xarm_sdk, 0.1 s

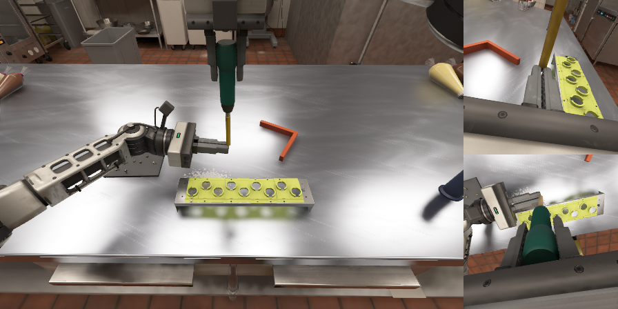R 484 9 280, 1 0 -100, 0 -100 0, 34. L 484 20 98, 0 -99 -13, -100 0 0, 2. Base. Head 0 45. Camera 122 0 435, 71 0 -71, 0 -100 0
right.set_servo_cartesian([484.1, 9.0, 280.0, 179.8, -0.7, -0.1])
right.set_gripper_position(263)
left.set_servo_cartesian([483.6, 19.6, 97.8, -179.4, -82.8, -90.7])
left.set_gripper_position(16)
base.move(0.0, 0.0, 0.0)
head.move(0.1, 44.9)

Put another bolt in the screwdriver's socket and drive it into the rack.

right.set_servo_cartesian([483.7, 9.3, 279.8, 180.1, -0.5, -0.1])
right.set_gripper_position(190)
left.set_servo_cartesian([483.6, 19.5, 98.2, -179.3, -82.9, -90.8])
left.set_gripper_position(34)
base.move(0.1, 0.0, 0.0)
